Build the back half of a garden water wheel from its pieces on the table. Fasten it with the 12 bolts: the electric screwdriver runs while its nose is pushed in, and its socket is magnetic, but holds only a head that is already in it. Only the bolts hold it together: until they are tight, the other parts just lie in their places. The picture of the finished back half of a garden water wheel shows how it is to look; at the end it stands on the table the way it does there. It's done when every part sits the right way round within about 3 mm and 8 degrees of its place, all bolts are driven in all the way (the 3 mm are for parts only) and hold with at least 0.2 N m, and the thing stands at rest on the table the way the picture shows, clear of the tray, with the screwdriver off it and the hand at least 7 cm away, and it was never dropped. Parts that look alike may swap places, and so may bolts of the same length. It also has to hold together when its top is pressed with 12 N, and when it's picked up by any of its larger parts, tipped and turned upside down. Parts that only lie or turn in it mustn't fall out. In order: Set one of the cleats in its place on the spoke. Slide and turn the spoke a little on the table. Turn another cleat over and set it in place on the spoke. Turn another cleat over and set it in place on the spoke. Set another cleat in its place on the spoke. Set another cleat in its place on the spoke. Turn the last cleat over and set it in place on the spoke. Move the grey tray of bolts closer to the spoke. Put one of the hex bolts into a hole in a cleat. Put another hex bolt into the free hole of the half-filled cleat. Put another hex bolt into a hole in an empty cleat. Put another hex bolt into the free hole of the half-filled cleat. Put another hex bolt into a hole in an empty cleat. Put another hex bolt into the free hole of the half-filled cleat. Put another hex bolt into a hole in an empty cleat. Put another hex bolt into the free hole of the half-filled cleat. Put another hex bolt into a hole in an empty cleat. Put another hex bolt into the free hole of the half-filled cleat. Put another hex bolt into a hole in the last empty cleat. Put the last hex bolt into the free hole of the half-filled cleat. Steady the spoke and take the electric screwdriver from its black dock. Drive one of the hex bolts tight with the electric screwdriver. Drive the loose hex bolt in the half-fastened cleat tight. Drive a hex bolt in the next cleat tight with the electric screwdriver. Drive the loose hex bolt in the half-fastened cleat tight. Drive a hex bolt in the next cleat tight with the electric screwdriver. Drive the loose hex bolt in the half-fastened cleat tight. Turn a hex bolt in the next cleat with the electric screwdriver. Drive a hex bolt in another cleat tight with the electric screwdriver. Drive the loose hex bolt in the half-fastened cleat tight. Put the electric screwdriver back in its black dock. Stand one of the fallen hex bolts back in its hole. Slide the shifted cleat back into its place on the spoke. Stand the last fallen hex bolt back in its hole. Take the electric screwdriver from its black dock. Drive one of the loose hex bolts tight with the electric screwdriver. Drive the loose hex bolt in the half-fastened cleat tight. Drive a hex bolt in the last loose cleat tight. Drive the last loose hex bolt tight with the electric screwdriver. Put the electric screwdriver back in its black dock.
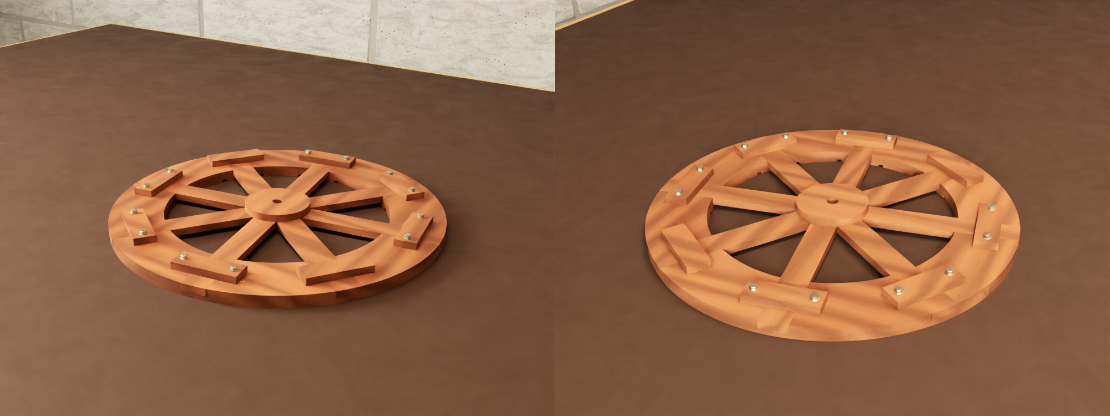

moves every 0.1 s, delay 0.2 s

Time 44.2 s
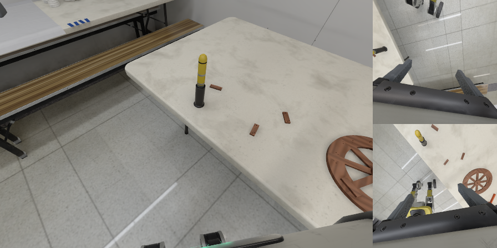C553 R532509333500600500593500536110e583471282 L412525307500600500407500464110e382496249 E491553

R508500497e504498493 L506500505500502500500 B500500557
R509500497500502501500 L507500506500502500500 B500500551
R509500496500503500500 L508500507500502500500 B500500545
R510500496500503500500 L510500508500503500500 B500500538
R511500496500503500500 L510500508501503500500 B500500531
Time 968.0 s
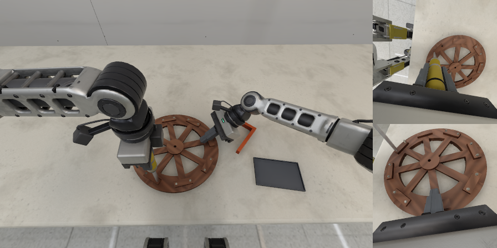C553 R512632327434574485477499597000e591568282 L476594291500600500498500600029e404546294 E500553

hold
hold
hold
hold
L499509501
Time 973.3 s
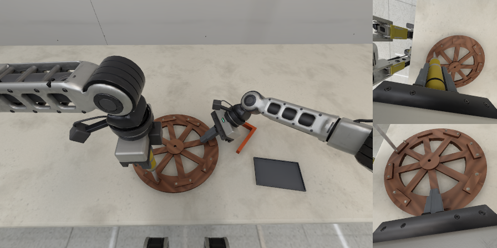C553 R512631327434573485477499597000e591568282 L475590291501600500497500600029e403543294 E500553

L487491509
L484493510
L484496510
L487500508
L492501506
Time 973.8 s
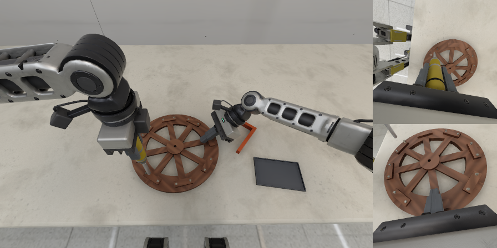C553 R512631327434573485477499597000e591568282 L468586295501600500497500600029e396540290 E500553

L496501504
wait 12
L500500501
hold
hold
hold
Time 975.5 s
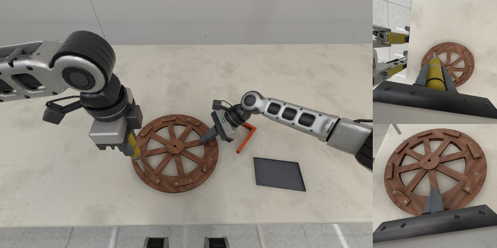C553 R512631327434573485477499597000e591568282 L466587297500600500497500600029e394540289 E500553

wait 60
L500500501
L500502501
L500505500
L500506500
L501506500
L501505501
L500505501
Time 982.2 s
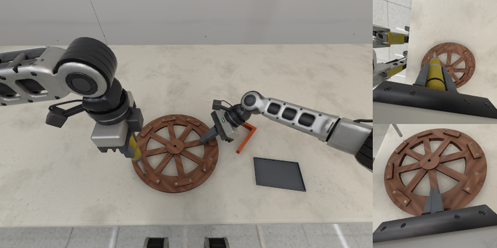C553 R512631327434573485477499597000e591568282 L466590297500600500497500600029e394541288 E500553

L500506501
L500505501
L500504501
L501505501
L501505501
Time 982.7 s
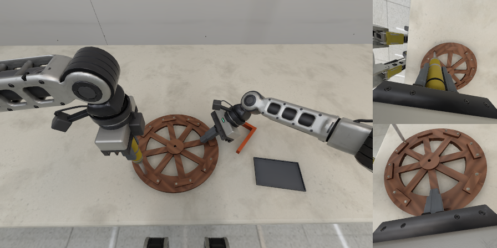C553 R512631327434573485477499597000e591568282 L466592297501600501497499600029e394542288 E500553

L501506501
L500508501
L500508500
L500508500
hold
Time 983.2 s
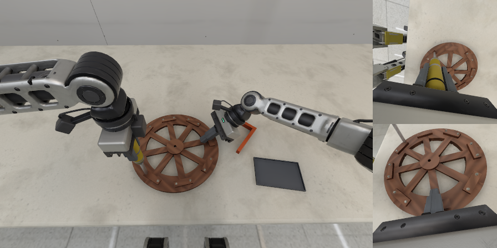C553 R512631327434573485477499597000e591568282 L466594297500600501497499600029e395543288 E500553

L500509501
hold
hold
hold
L499509501
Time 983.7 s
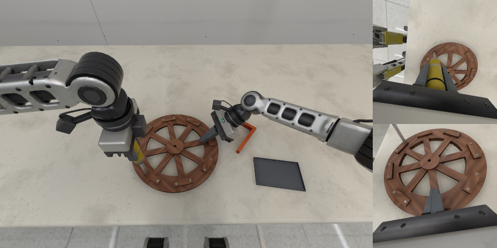C553 R512631327434573485477499597000e591568282 L466594297500600501498499600029e395543288 E500553

hold
L500508500
L500508501
hold
L500508501
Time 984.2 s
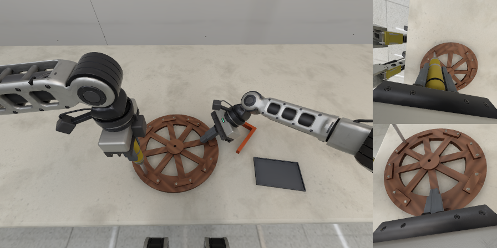C553 R512631327434573485477499597000e591568282 L466594297500600501498499600029e395543288 E500553

hold
hold
L500508501
hold
L501508501
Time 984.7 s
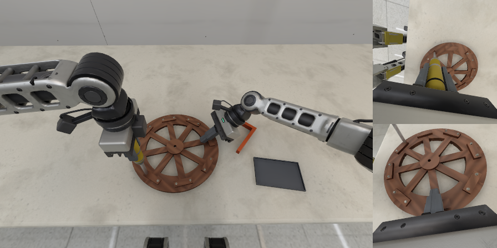C553 R512631327434573485477499597000e591568282 L466594297500600500497500600029e395543288 E500553

L501508500
L500508500
hold
L500508500
hold
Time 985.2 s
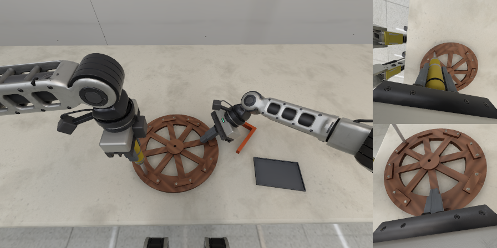C553 R512631327434573485477499597000e591568282 L466594297500600501497499600029e395544288 E500553

L501508500
hold
L500509501
hold
hold
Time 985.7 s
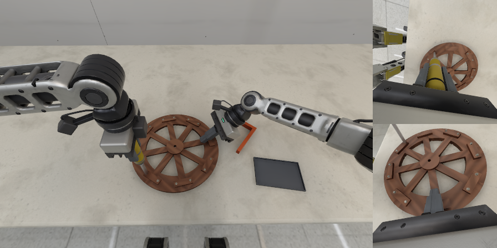C553 R512631327434573485477499597000e591568282 L467595297500600501497499600029e395544289 E500553

hold
hold
hold
hold
hold
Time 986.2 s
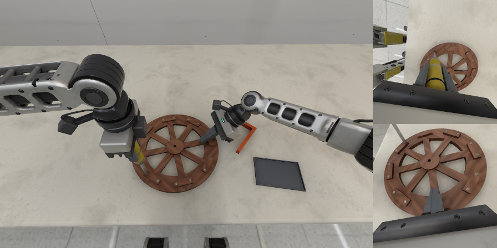C553 R512631327434573485477499597000e591568282 L466595297500600501497499600029e395544288 E500553

hold
hold
hold
hold
hold
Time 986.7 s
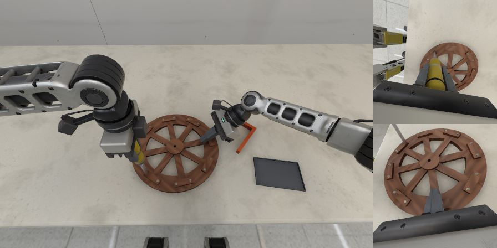C553 R512631327434573485477499597000e591568282 L466595297500600501497499600029e395544288 E500553

hold
L499507500
hold
hold
hold
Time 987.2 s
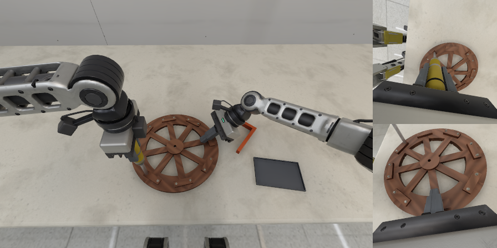C553 R512631327434573485477499597000e591568282 L466595297500600501497499600029e395544288 E500553

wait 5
L499505500
L499503501
L499501501
L500499501
L500498501
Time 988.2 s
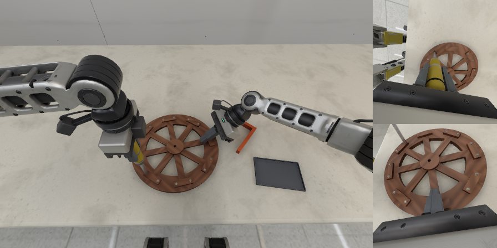C553 R512631327434573485477499597000e591568282 L466594297501600501497499600029e394544288 E500553

L500497501
L500495501
L499490500
L497488500
L489486500
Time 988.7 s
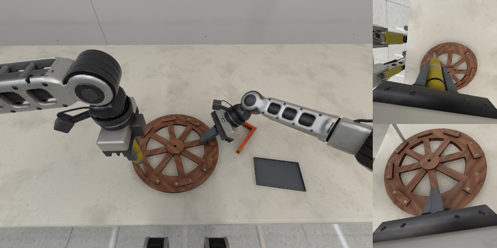C553 R512631327434573485477499597000e591568282 L466591297500600500497500600029e395542288 E500553

L480484499
L471485498
L463487498
L456488498
L452488498
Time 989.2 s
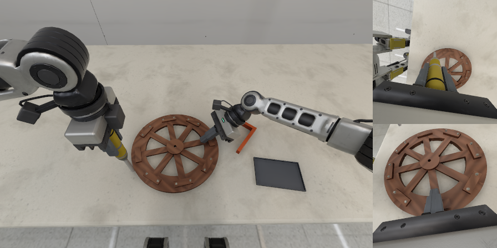C553 R512631327434573485477499597000e591568282 L451583296501600501497499600029e384537278 E500553

L451489498
L452489497
L452489496
L451488498
L451488498
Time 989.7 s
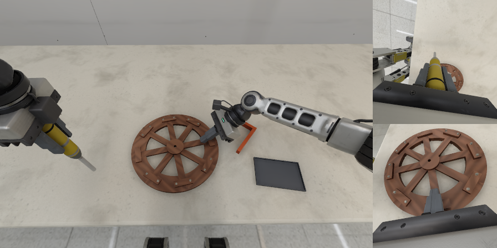C553 R512631327434573485477499597000e591568282 L424577294501600500497500600029e370530250 E500553

L451488497
L451489498
L451491500
L452492499e502499476
Re499502500 L453491498
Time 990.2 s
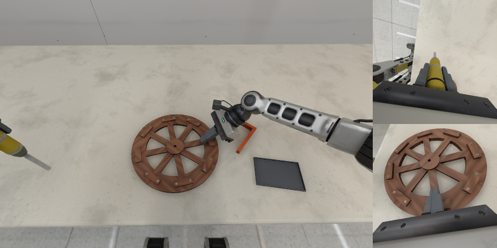C553 R512631327434573485477499597000e591568282 L396571292501600500497500600029e368525228 E500553

L455490497e502500484
Re497500499 L457492498
L456493498e501501492
L452493498
L450494497
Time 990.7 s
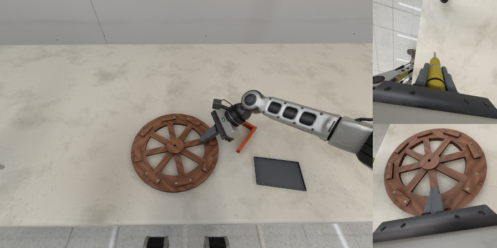C553 R512630327434573485477499597000e591567282 L374566291501600500498500600029e369523220 E500553

L450493497
L451494498
L451498499
L451502499
L450504499
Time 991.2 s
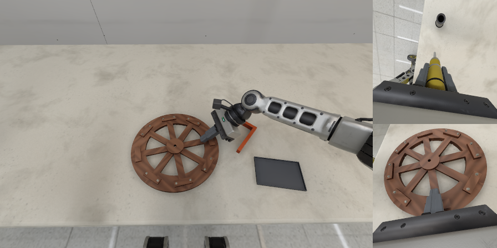C553 R512630327434573485477499597000e592567282 L346563289501600500497500600029e369523222 E500553

L452505499
L457506498
L465507499
L473506500
L484505501
